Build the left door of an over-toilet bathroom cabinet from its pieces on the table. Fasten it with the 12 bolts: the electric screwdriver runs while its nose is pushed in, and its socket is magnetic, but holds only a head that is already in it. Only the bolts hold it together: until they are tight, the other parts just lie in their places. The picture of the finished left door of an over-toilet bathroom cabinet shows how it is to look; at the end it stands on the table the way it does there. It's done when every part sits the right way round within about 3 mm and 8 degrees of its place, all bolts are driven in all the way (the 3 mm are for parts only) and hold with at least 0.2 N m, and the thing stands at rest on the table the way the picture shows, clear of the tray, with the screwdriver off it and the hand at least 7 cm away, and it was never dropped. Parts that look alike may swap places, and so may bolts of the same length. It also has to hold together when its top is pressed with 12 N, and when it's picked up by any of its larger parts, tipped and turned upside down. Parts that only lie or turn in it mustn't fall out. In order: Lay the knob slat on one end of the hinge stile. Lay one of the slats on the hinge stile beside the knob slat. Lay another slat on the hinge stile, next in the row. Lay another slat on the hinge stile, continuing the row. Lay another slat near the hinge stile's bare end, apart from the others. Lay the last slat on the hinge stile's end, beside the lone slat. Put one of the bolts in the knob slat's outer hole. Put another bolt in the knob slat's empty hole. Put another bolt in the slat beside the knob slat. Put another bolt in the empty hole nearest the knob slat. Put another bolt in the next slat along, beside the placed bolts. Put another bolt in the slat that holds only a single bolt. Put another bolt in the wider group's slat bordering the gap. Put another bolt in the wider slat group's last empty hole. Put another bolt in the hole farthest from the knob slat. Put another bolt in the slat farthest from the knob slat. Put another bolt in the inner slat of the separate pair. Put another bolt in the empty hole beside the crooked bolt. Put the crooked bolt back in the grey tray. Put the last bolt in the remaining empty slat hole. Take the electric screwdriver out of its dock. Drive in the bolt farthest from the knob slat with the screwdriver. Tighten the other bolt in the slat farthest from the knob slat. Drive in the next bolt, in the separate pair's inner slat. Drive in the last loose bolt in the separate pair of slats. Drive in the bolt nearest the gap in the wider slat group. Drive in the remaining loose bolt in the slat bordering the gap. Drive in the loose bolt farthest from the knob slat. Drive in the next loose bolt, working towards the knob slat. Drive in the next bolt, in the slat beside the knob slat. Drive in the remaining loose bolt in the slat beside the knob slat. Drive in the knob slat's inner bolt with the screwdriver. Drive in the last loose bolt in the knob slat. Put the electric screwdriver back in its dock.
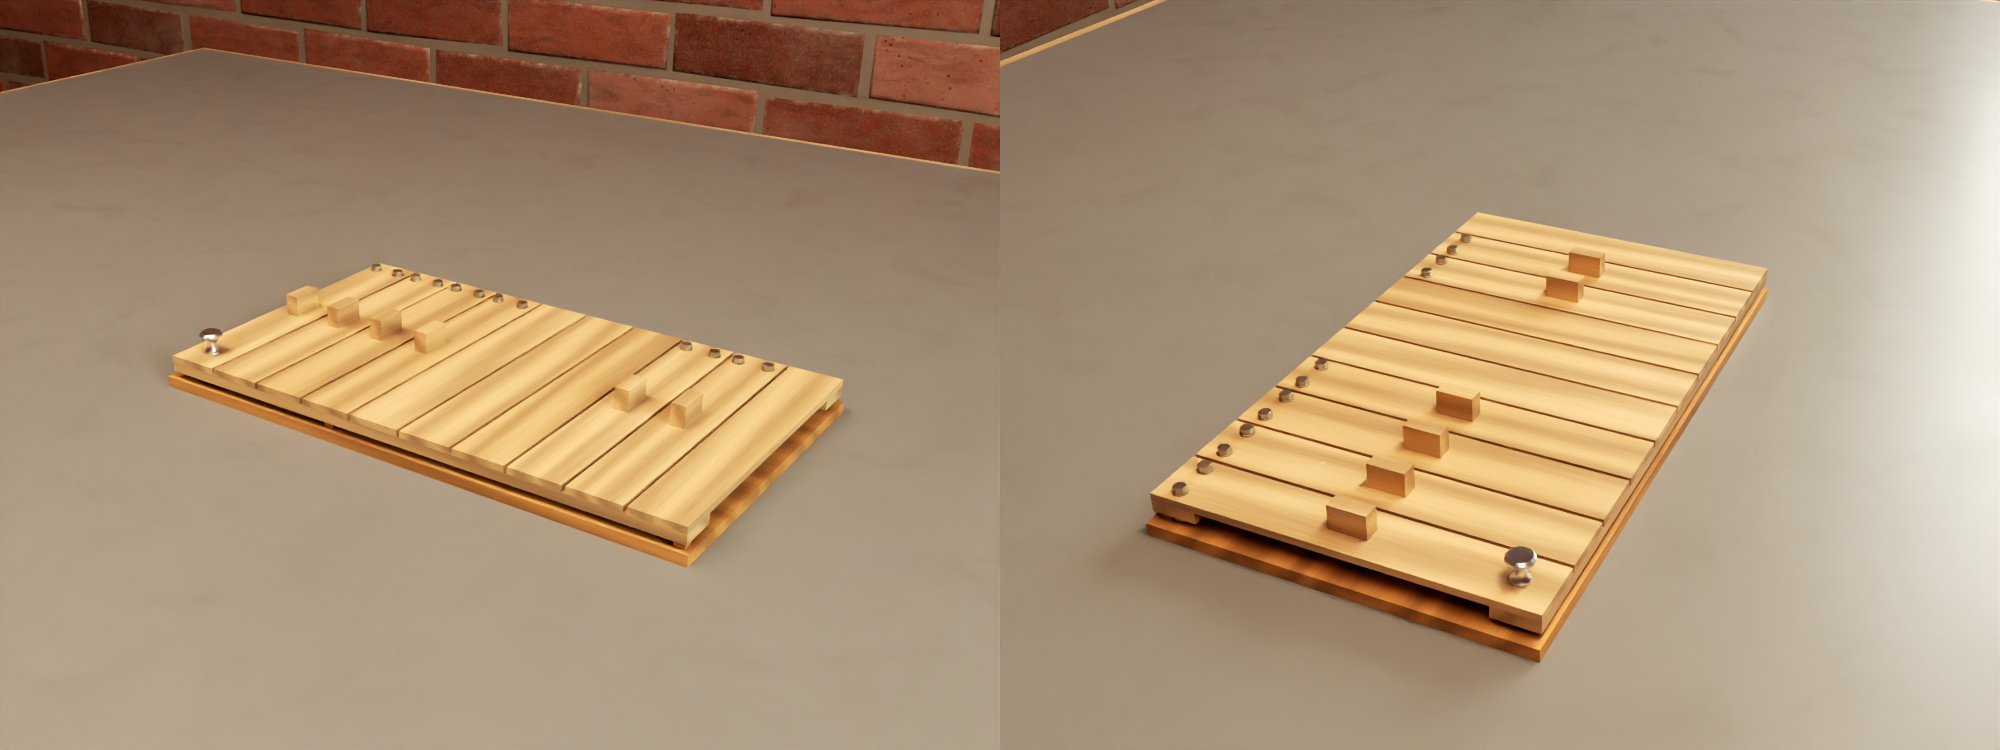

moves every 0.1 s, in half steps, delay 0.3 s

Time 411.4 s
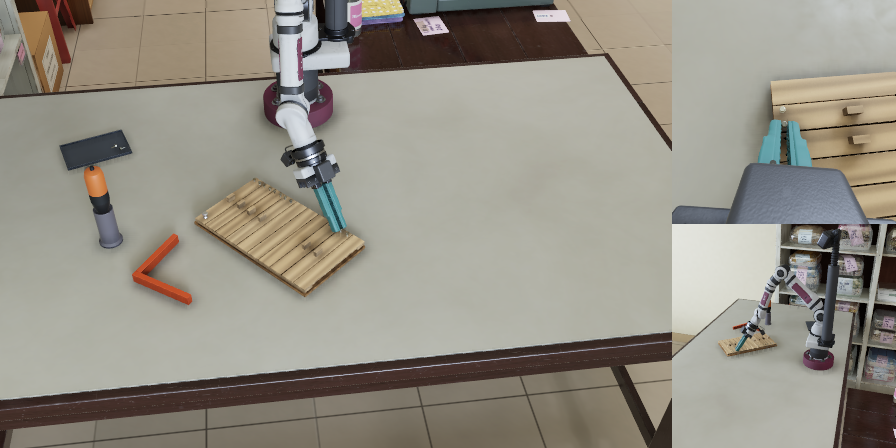C542 R498778547535584459422502437006

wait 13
R501500499499500499515
R501500499499500499504
hold
hold
hold
hold
hold
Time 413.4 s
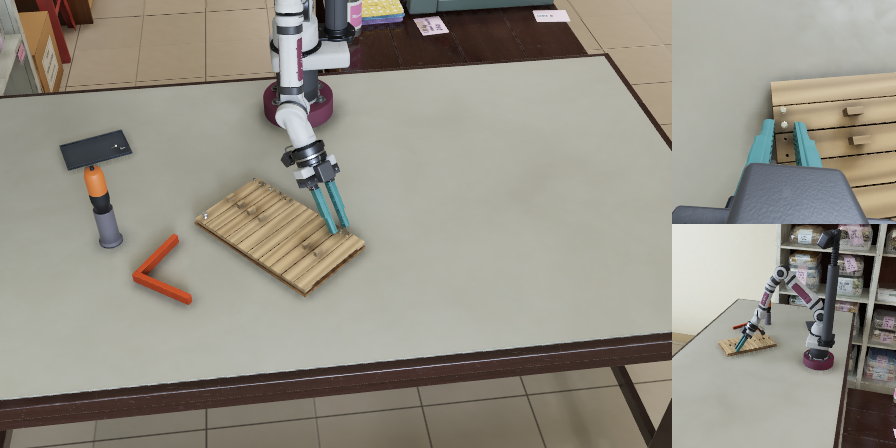C542 R498778547536584458422502437017

hold
hold
hold
hold
hold
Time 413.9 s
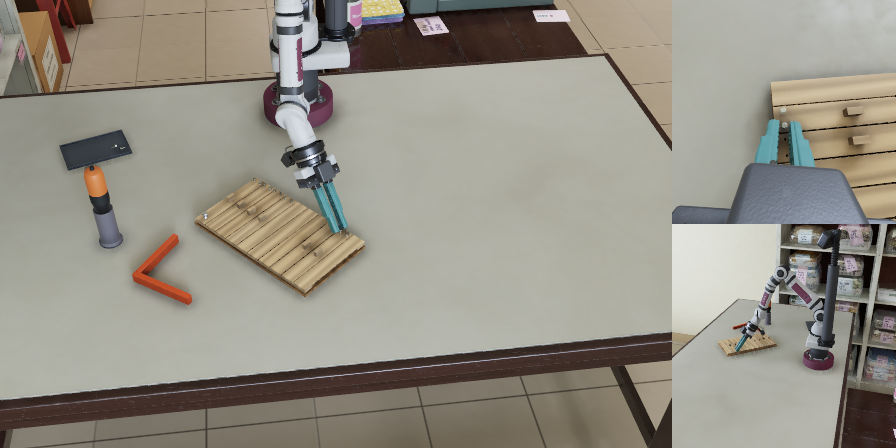C542 R498778547536584458422502437010

hold
hold
hold
hold
hold
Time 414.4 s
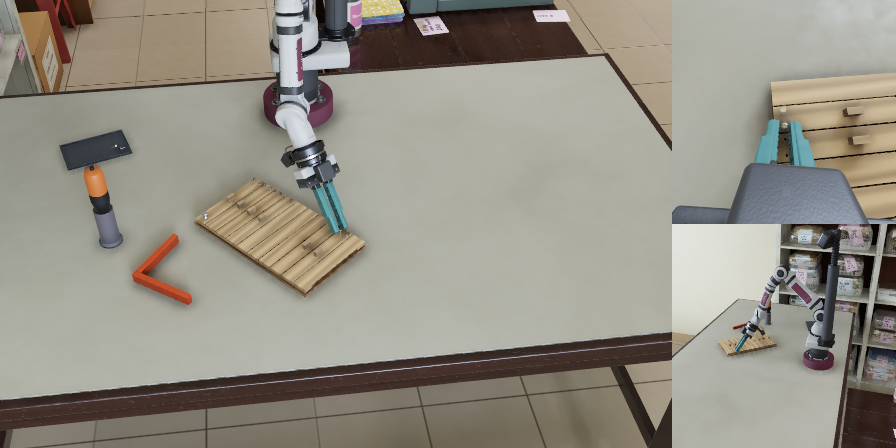C542 R498778547536584458422502437010

hold
hold
hold
hold
hold
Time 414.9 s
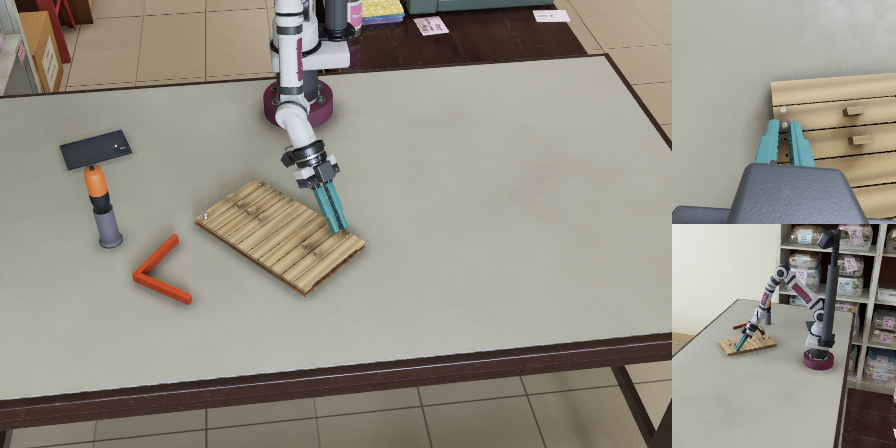C542 R498778547536584458422502437010

R499498501
R497494503
R492486506501502499500
R479472511503508497500
R461462513505520494500
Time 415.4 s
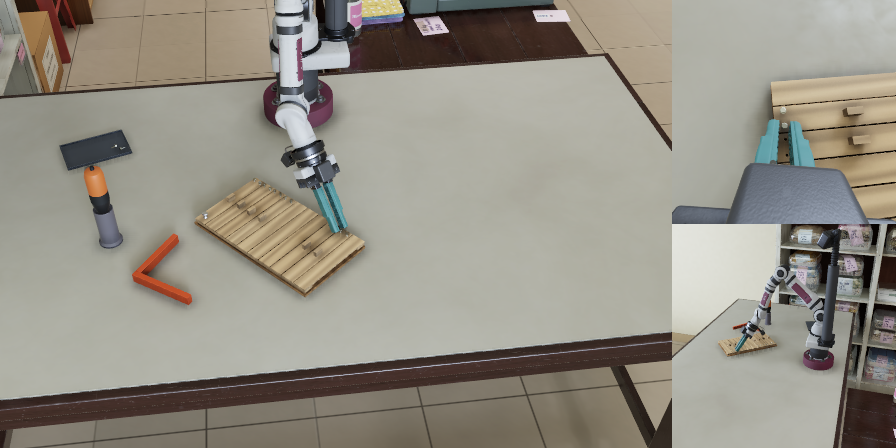C542 R498778547536584458422502437010

R431460507509542487500
R408466502512560478500
R401476501513568474500
R400486503513570474500
R400490506512570473500
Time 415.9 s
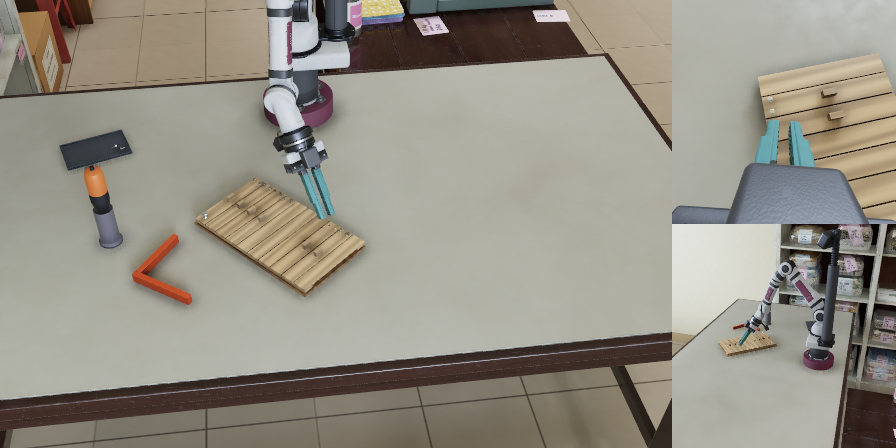C542 R489770549533583456413509451010

R400494509510570471500
R401498513510570471500
R403498517509570473500
R405498521506570473500
R406500525503570470500
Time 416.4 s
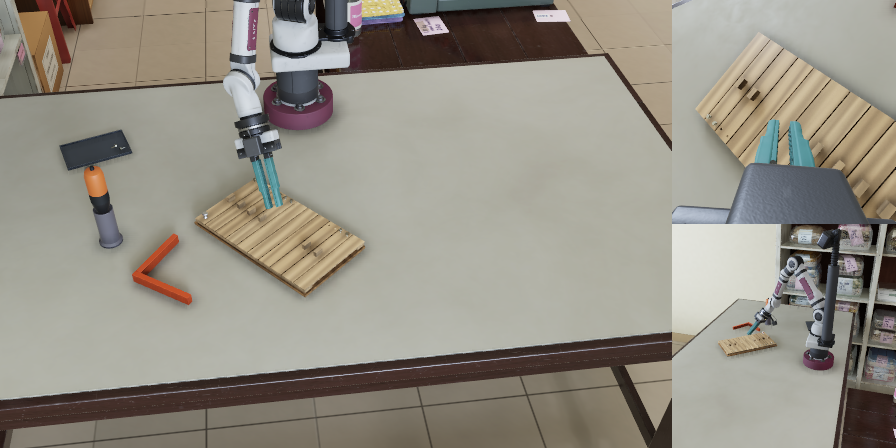C542 R463766551524581446407535513010

R408500529502572469500
R409500531502572469500
R412502533502570469500
R414504538499570469500
R415504542496570469500
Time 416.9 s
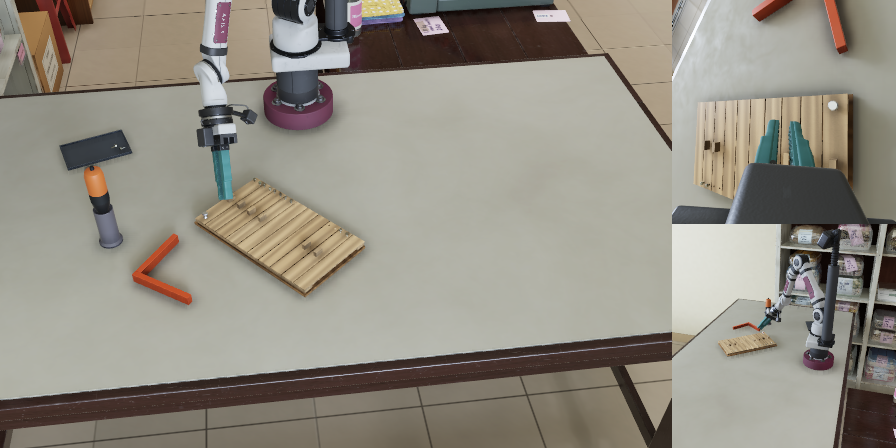C542 R438766558509579439446555564010

R417504546496570469500
R420506549493568469500
R423508551490568469500
R426508557490570469500
R428508561489570468500
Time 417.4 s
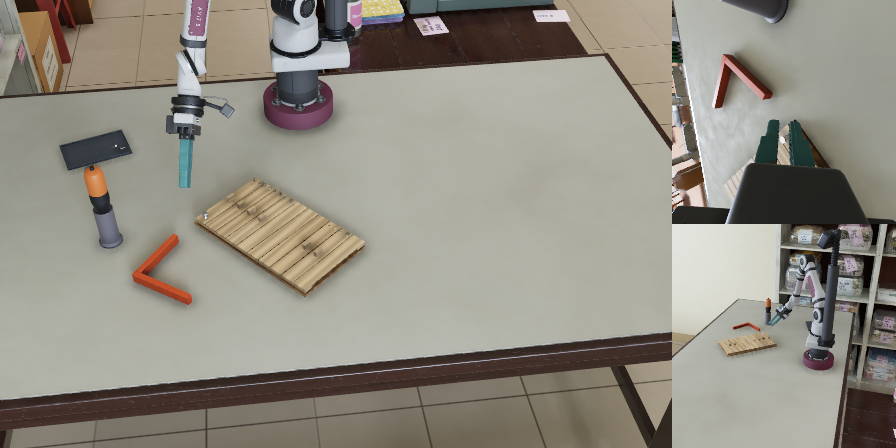C542 R416767568493577437512564576010

R432508562486570471500
R436508564486570471500
R439510566483570471500
R441510570480568471500
R444512573479568473500
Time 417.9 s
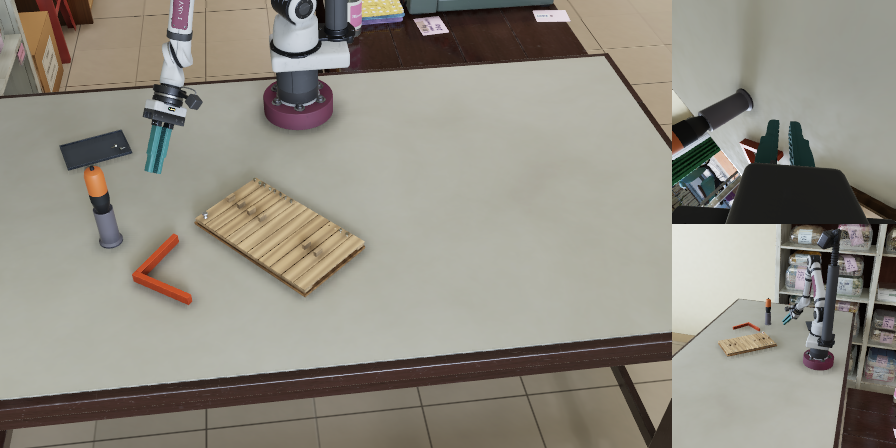C542 R398768583476575438569558543010

R448512574479568473500
R452512578476568473500
R455514581475568474500
R461516581475568477500
R467518578474566478500
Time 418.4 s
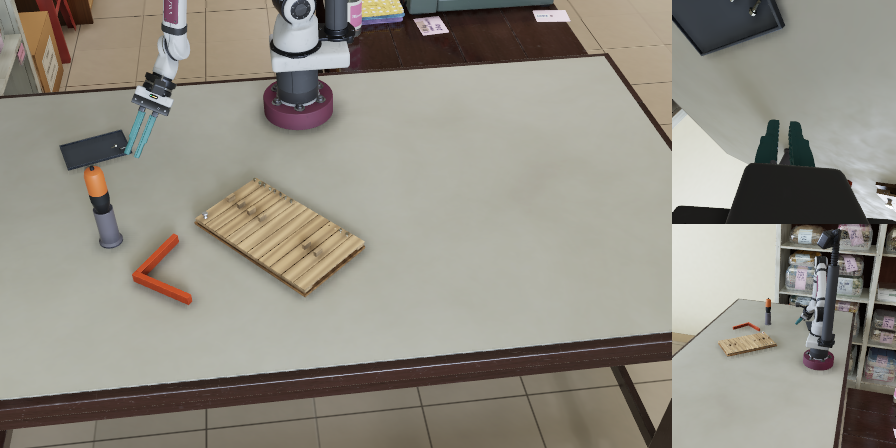C542 R383771601460573444591537482010

R472518572477560481500
R478518559481548485500
R489516536487530491500
R497512519494516497500
R499506507499506499500
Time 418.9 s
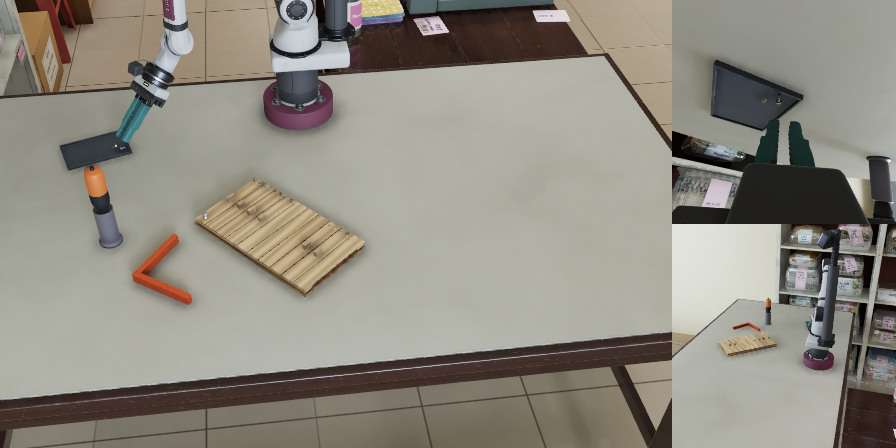C542 R373775621445571455569508428010

hold
hold
hold
hold
hold
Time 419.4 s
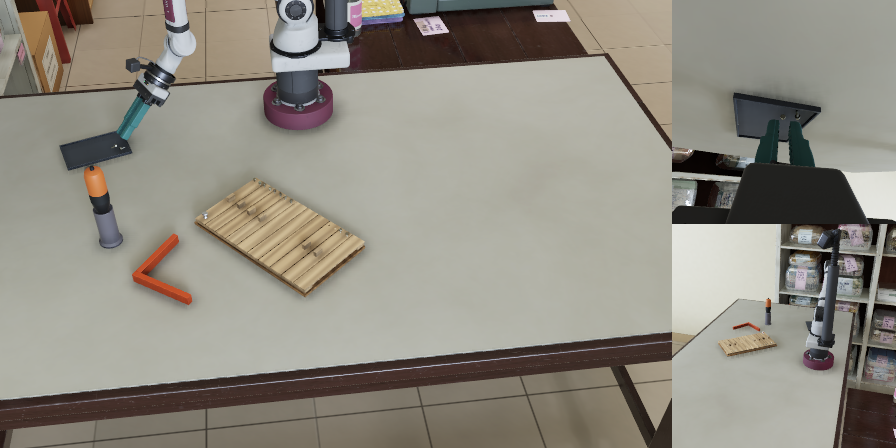C542 R372777626442570459558500418010

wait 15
R499502499
R494504497500496500500
R488508495500492500500
R481514491500488500500
R481516488500488500500
R488512489501490501500
R493508493
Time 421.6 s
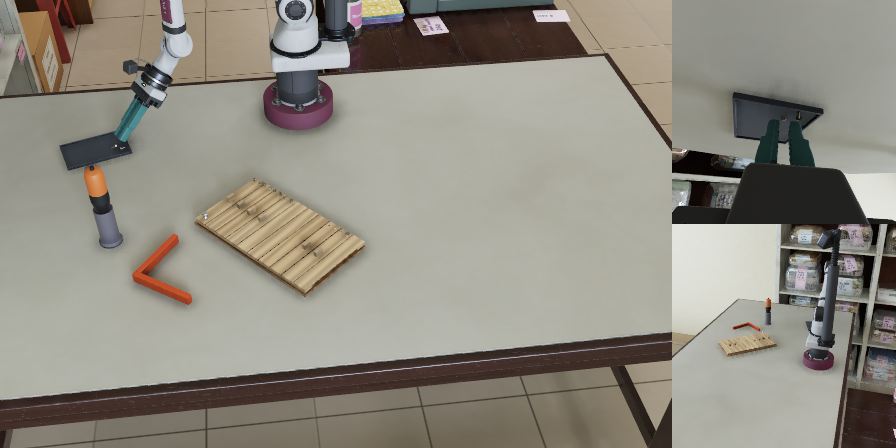C542 R370779626444570456561500421010

R496504496500498500500
R497504497
R499506499
hold
R500502500500500500490
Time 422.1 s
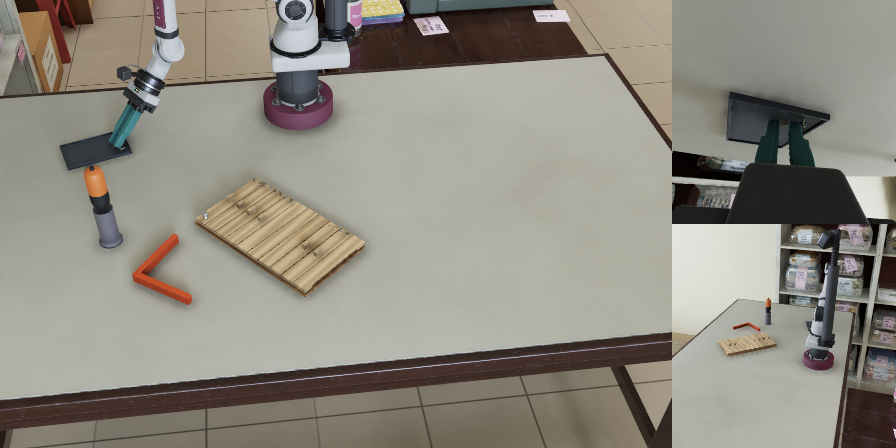C542 R367781624446570453566500425010

hold
hold
hold
hold
hold
hold
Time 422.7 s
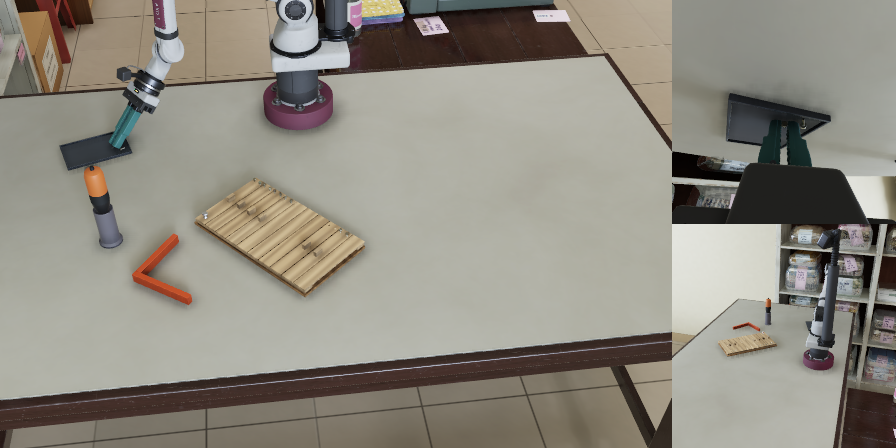C542 R367782624446570453566500425006

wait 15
R500498500
R500490497500498500500
R505474486504490504500
R513462468509480508500
R523458445516462515500
R532462424524444522500
R540470415527436524500
R546476415525434526500
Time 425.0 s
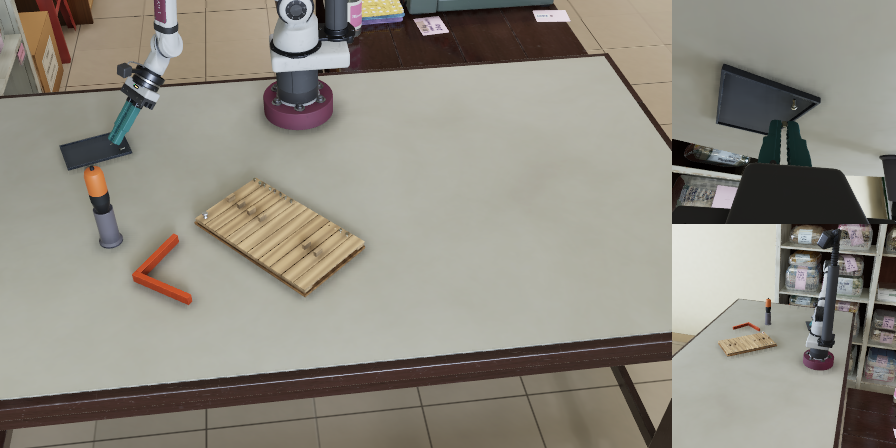C542 R369776619448571451573507432006

R550480419524432527500
R555482420522432529500
R557486420520432529500
R560488422518432530500
R563488428517432529500
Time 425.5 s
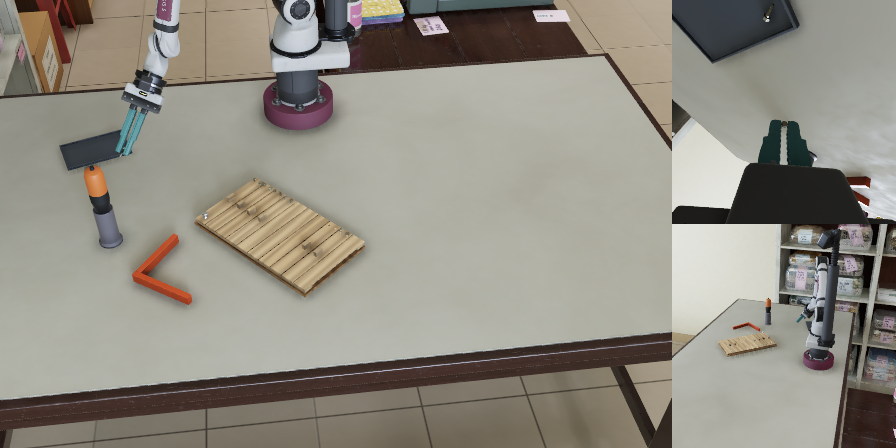C542 R381769597462573443592538488006

R568490432515432530500
R571492435514432532500
R574494437513432531500
R575496442511432532500
R578496444508432532500
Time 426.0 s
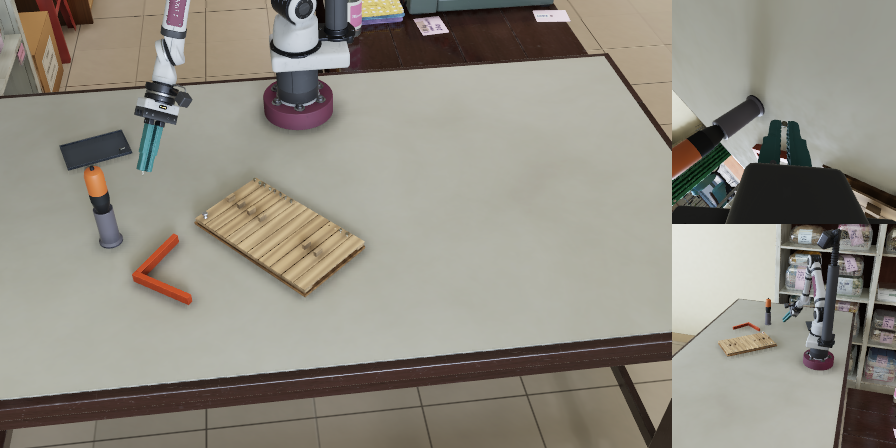C542 R397766578479575438566558548006

R581496447507432531500
R583496451506430532500
R586496454504430534500
R590496458503430532500
R590498464501432531500
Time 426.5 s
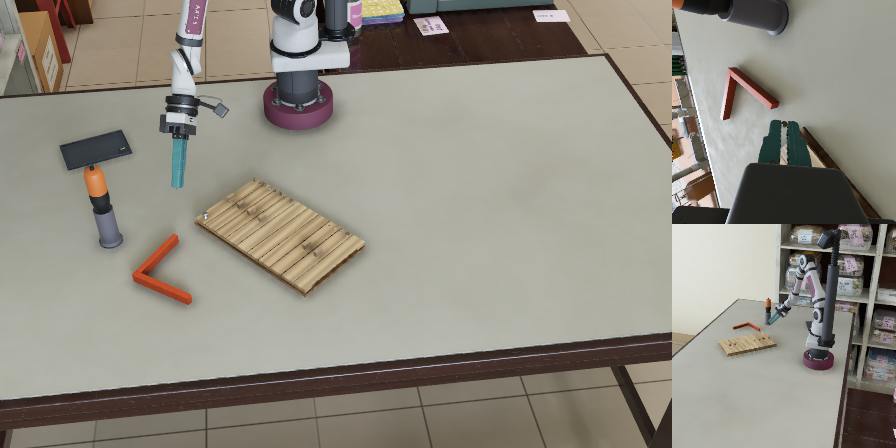C542 R417764563495577437506563577006

R591500466500432530500
R591502472498430531500
R594502478498430531500
R595502482496430531500
R596504485493430529500
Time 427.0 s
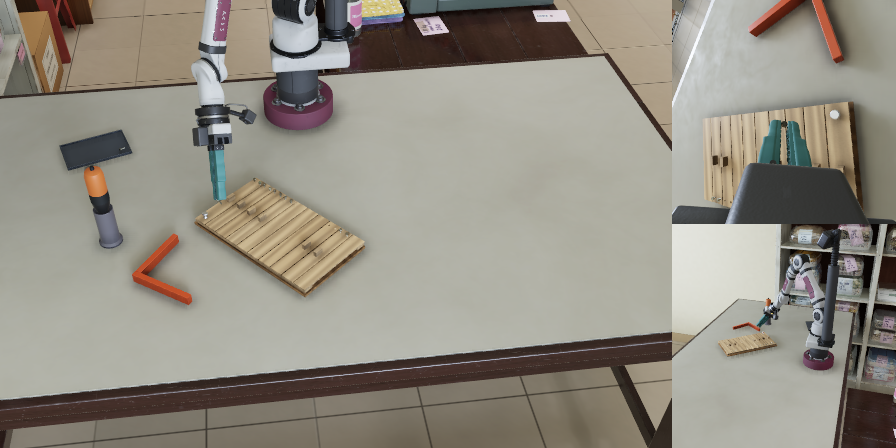C542 R440763553510580440442553562006

R596506487493430529500
R594508492493430529500
R596512496491430527500
R595514500488430527500
R596518504487428526500
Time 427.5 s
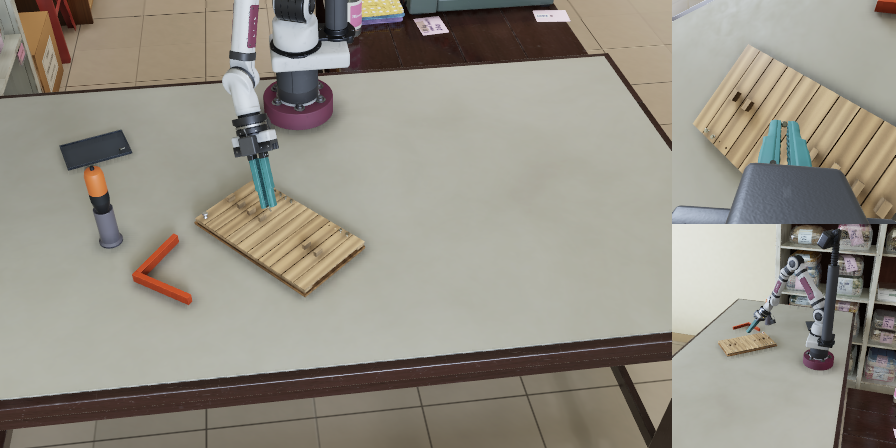C542 R465764548522582447405531509006

R595526509487430523500
R575534510489444517500
R551540509492462512500
R527534506495480506500
R510522501
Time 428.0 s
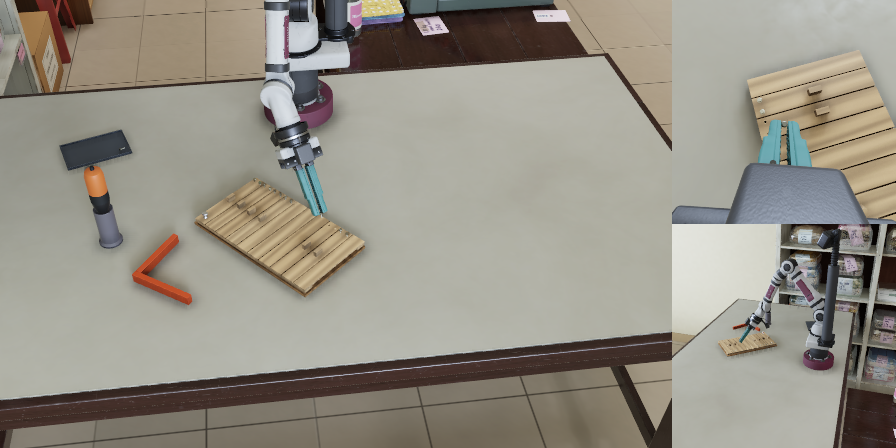C542 R490769549532584456415506448006

hold
hold
hold
hold
R500502500
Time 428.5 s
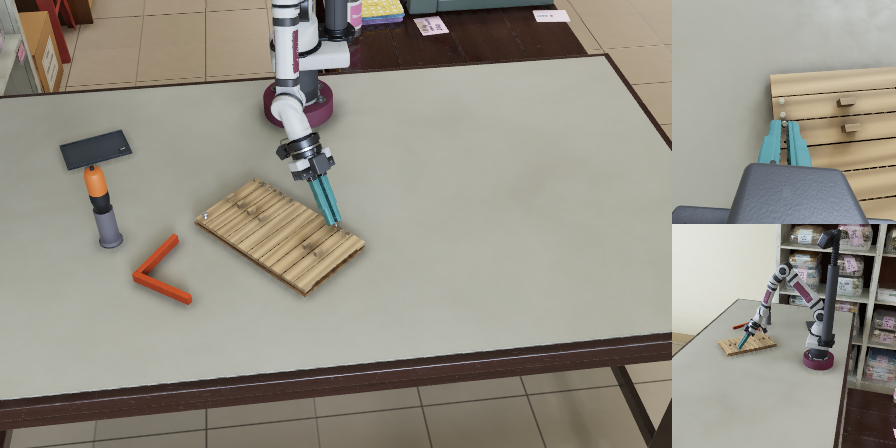C542 R495775549535584458422501437006

hold
R500500500
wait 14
R500502500501500499500
R499504501504500496500
R499504501505500494500
R500504503507500493500
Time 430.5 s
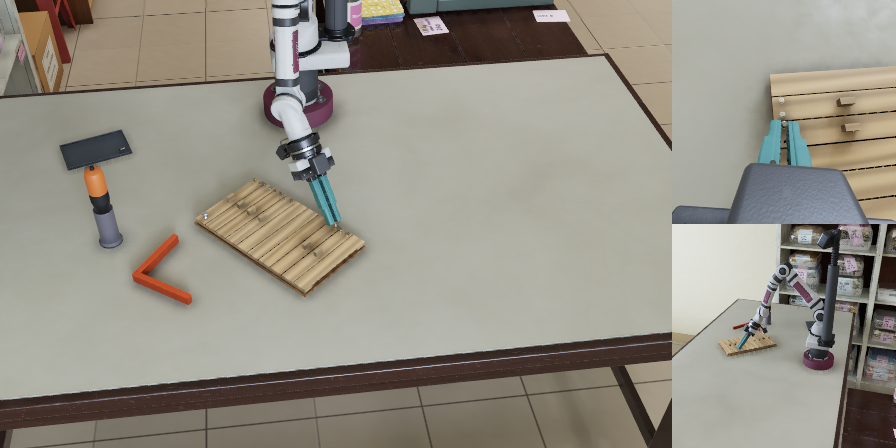C542 R495775549535584458422501437006

R501504501
R500504500
R501504499
hold
R501502499
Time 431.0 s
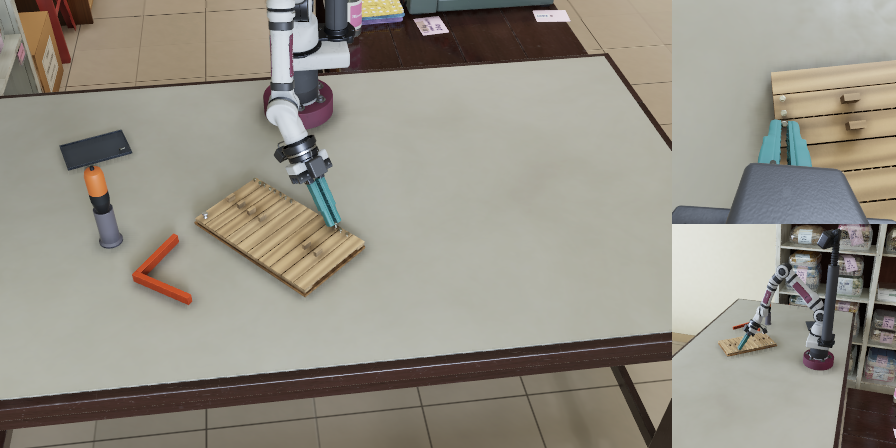C542 R495777550539584461422507438006

R501504499
hold
hold
hold
hold
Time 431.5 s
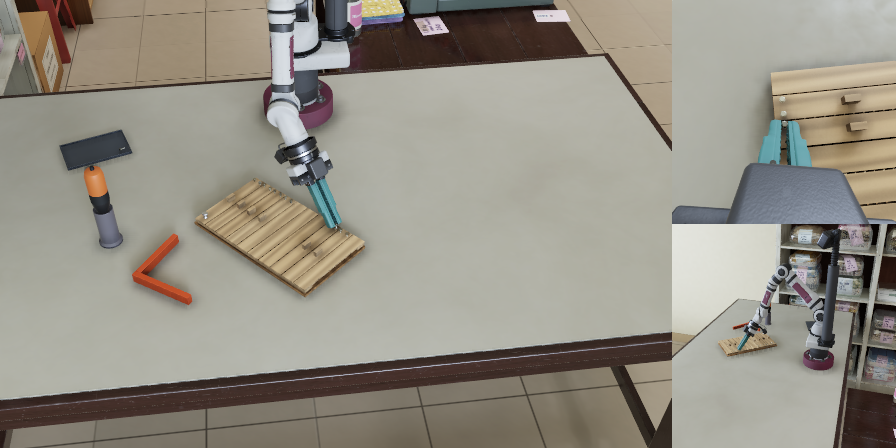C542 R496777549539584461422507438006

hold
hold
hold
hold
hold
hold
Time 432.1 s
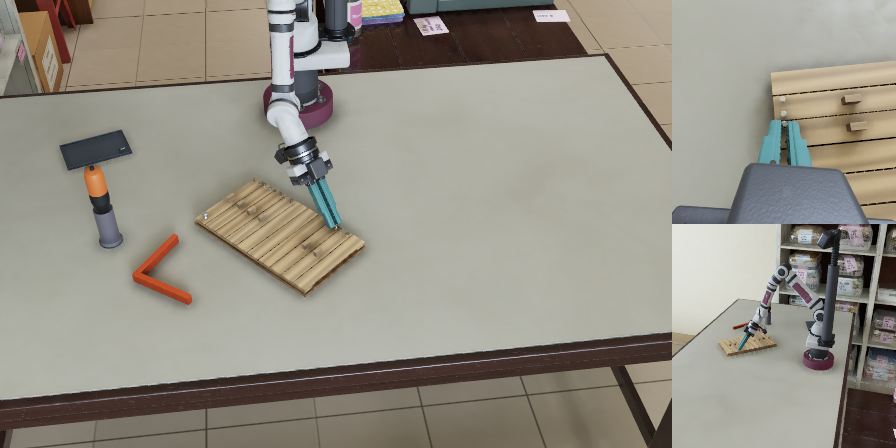C542 R496777549539584461422507438006

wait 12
R500502500
hold
R499500501
hold
hold
R499502499
R499504499
hold
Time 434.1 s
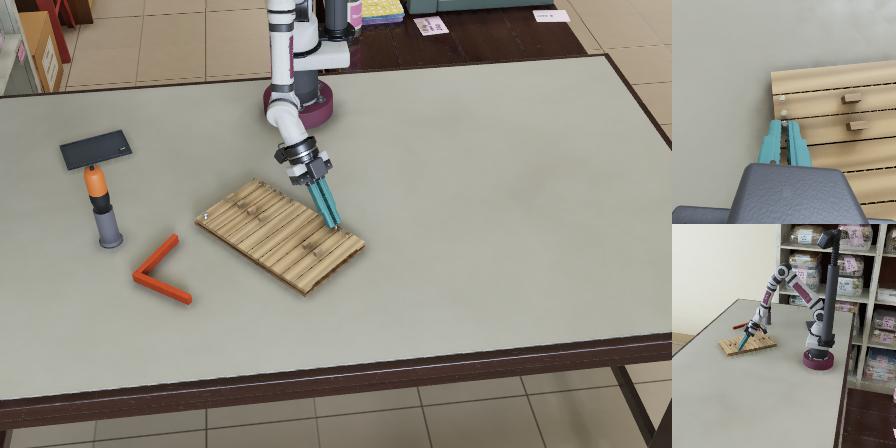C542 R495777550539584461422507438006

hold
hold
hold
hold
hold
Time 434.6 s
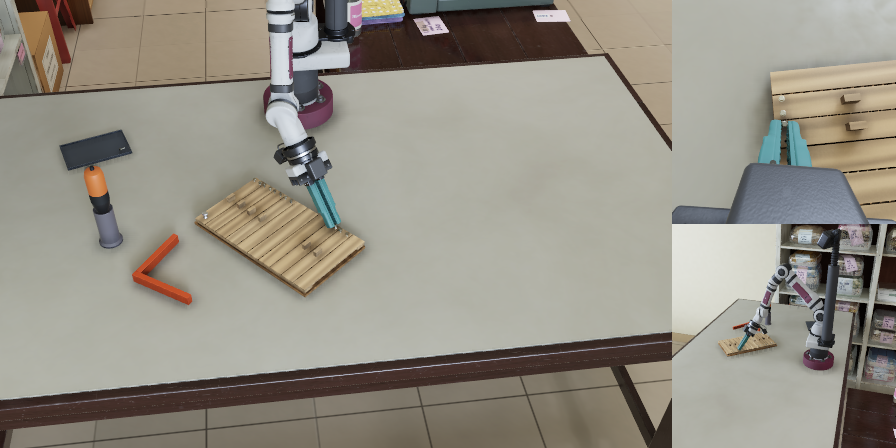C542 R495777549539583461422507437006

hold
hold
hold
hold
hold
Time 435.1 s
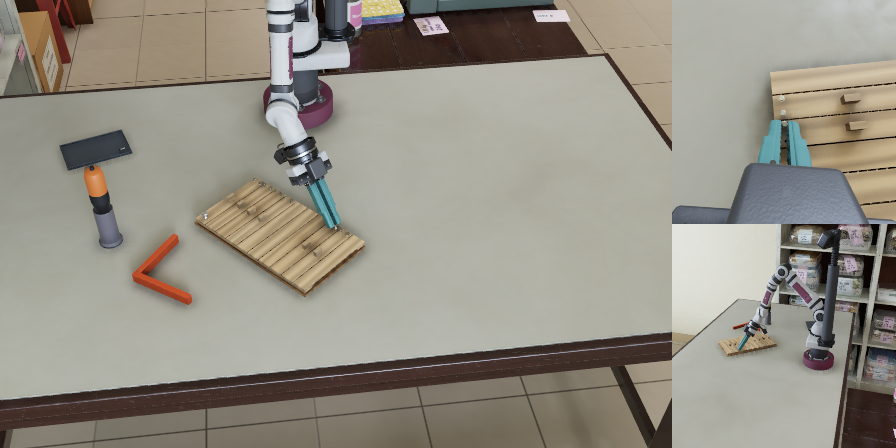C542 R495777549539583461422507437006

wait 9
R499504501501500501515
R499504501501500501504
hold
R500500500500500500500
hold
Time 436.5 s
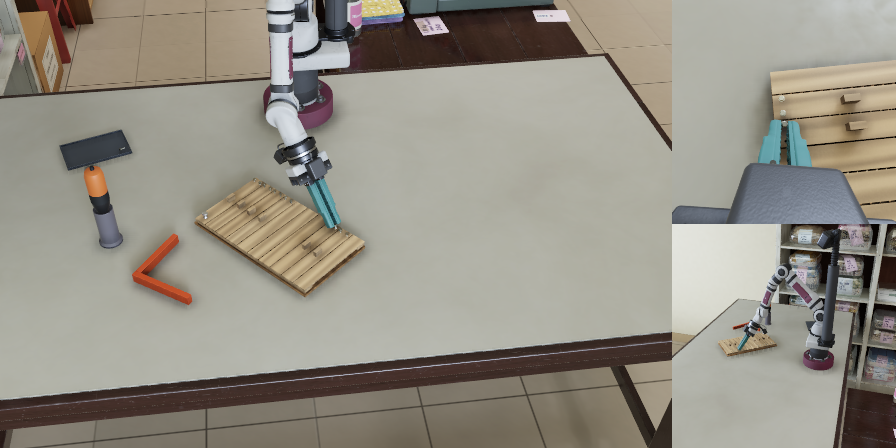C542 R495777549539583461422507437006

hold
hold
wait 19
R499496501
R494492503
R482482508500502500500
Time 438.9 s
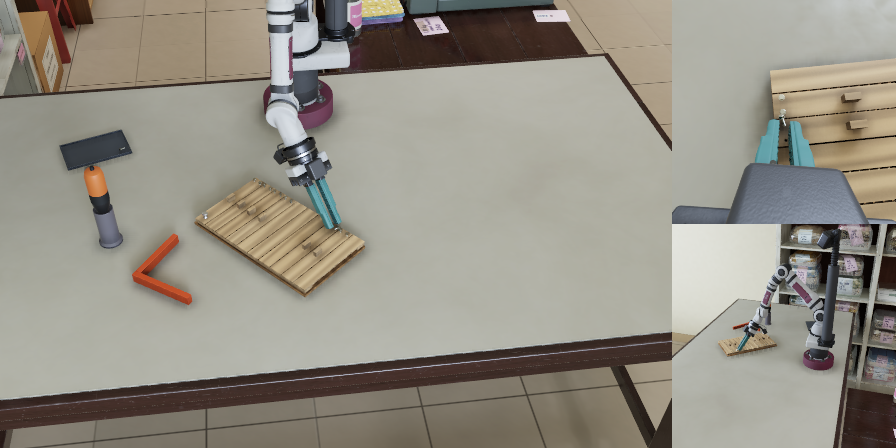C542 R495778550539584461422507437010

R468470511501504501500
R440468510504512504500
R411474502507518507500
R394482500509524505500
R391490503510526507500
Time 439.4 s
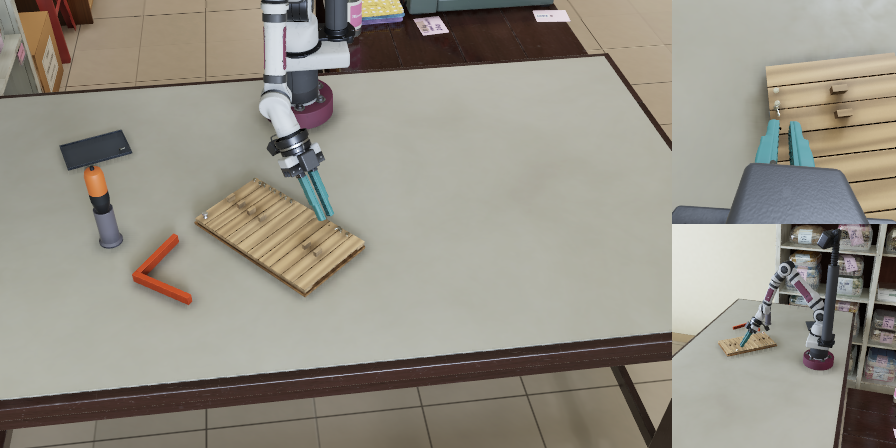C542 R490773551537584461421507439010

R388494506512526508500
R389496509512526508500
R387500513510528507500
R388502519512528508500
R388502525513528507500
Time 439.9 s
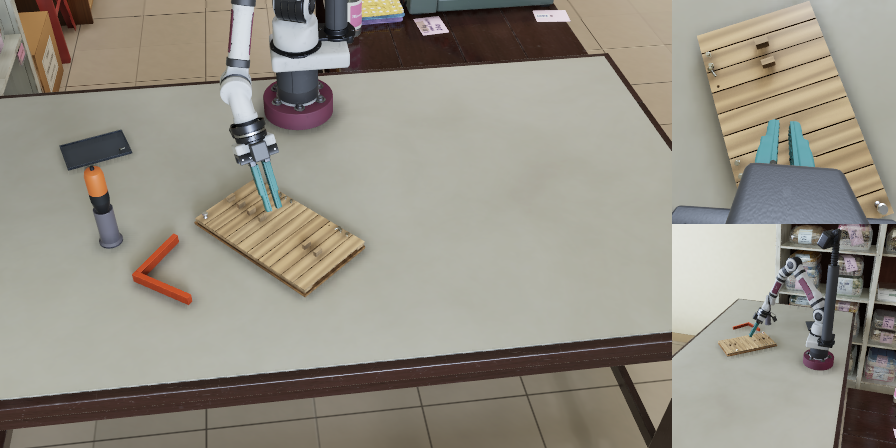C542 R462769553525589462409507458010

R388504530513530507500
R391506536513530504500
R396506540513528504500
R397506547513528504500
R400508552514528505500
